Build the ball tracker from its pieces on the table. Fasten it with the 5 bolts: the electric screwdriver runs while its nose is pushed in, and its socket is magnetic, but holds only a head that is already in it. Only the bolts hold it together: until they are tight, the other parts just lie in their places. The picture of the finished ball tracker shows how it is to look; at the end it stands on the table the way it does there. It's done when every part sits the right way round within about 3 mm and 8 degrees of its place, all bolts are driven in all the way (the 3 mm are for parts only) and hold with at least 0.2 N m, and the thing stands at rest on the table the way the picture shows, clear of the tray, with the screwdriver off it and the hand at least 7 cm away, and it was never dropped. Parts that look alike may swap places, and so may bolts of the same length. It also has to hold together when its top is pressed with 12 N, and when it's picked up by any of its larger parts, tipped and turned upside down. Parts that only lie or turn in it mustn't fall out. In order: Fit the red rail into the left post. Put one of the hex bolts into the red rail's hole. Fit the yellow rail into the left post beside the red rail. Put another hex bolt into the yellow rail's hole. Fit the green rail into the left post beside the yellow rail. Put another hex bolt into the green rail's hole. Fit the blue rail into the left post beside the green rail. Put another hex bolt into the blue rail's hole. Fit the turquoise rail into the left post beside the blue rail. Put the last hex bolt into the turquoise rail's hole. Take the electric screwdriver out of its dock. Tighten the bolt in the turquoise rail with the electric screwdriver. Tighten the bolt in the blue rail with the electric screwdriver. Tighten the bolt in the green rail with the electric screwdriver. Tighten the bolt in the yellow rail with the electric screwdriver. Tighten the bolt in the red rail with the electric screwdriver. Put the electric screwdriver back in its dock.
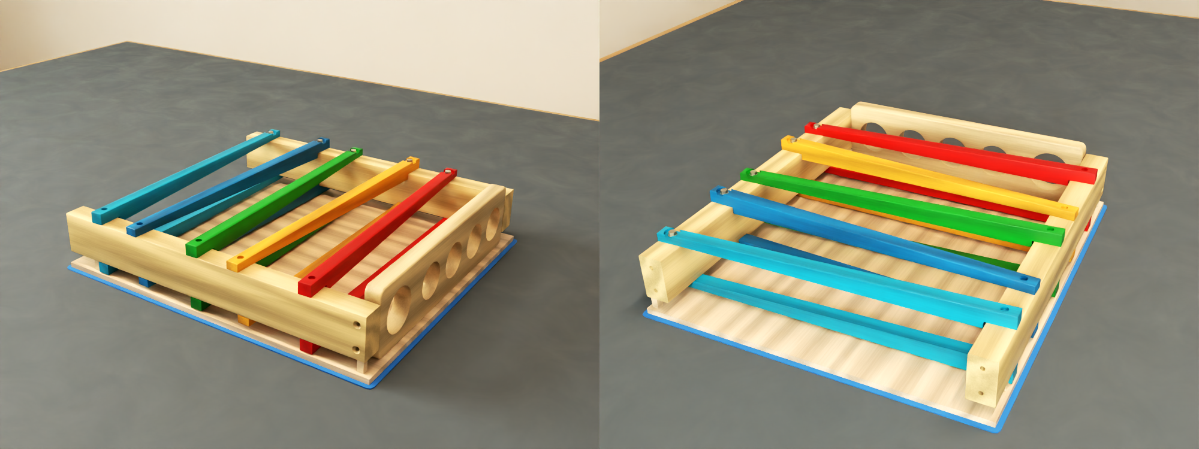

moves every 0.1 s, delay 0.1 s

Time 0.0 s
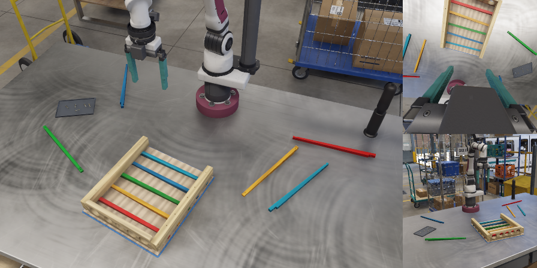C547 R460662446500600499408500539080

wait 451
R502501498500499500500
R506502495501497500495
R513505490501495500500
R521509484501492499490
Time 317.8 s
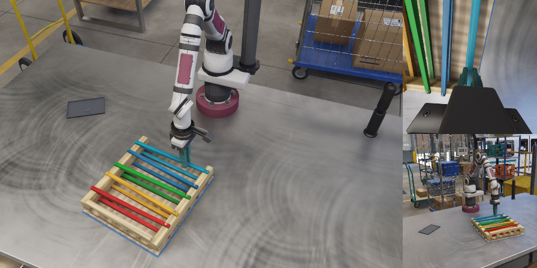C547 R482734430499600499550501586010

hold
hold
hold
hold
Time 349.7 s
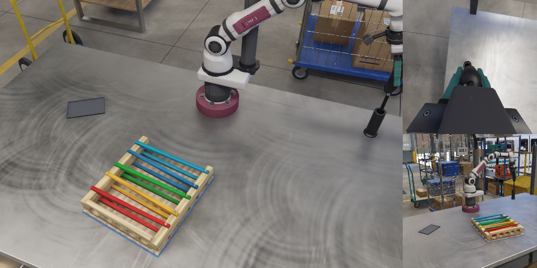C547 R648684469530595491465502406035

R474490463499509500500
R469494459500511500500
R466496457500512501500
R464497459499512501500
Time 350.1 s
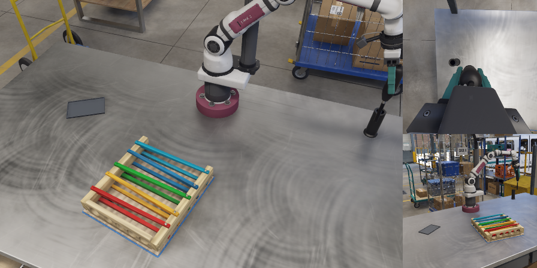C547 R636680453528595487452502412036

R461498461499512501500
R458498463500513501500
R456499465500513500500
R455500467499513500500
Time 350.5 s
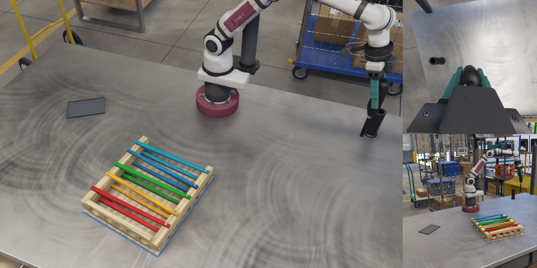C547 R618679437525595482436502423036

R454500468500513501500
R452501470500513501500
R451502473500513501500
R450501475500513501500
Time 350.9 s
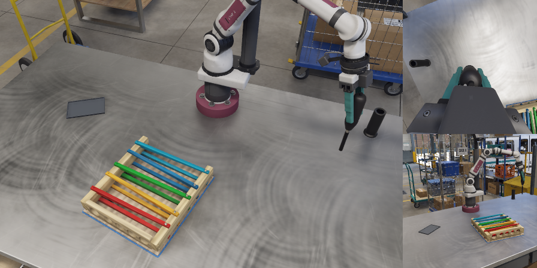C547 R598680423522595477423502436036

R449501477500513501500
R447502480500514501500
R446503483500514501500
R445502486500514501500
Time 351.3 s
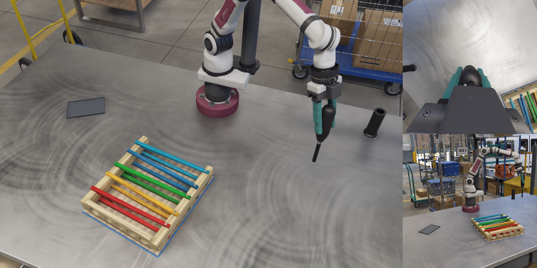C547 R575680415517595473412503453036

R445502488500514501500
R444503490500514501500
R444503493500515501500
R444503497500515501500
